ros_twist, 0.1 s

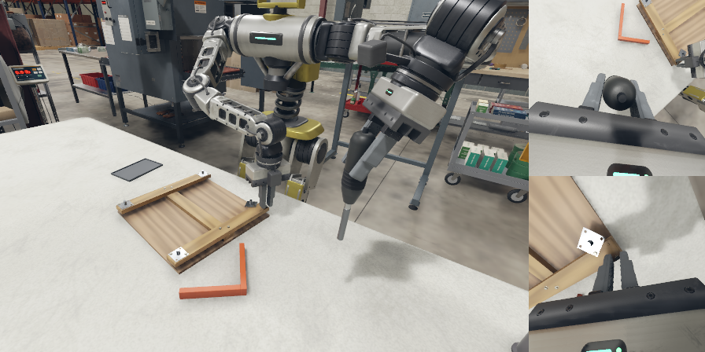R 325 173 46, 1 -1 -100, -89 46 -1, 12. L 475 427 304, 24 -35 -91, -82 -57 1, 36. Base. Camera 857 522 481, -73 -49 -48, -58 82 4

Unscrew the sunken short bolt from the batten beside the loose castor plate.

right_twist: {linear: {x: 0.001, y: -0.001, z: -0.010}, angular: {x: 0.02, y: 0.04, z: -1.88}}
right_gripper: {position: 0.012}
left_twist: {linear: {x: 0.000, y: 0.000, z: 0.000}, angular: {x: 0.00, y: 0.00, z: 0.00}}
left_gripper: {position: 0.025}
cmd_vel: {linear: {x: 0.000, y: 0.000}, angular: {z: 0.00}}
